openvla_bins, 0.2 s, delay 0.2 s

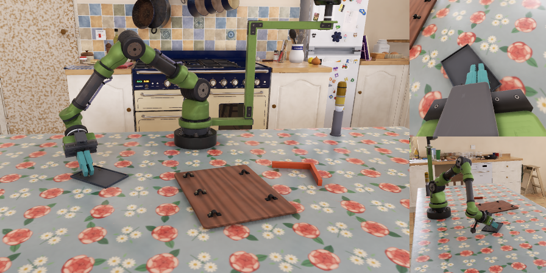R -351 102 1004, 42 78 -46, -84 16 -51, 6. Camera 433, 1 -95 -31

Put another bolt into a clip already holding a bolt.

131 115 117 131 122 130 0
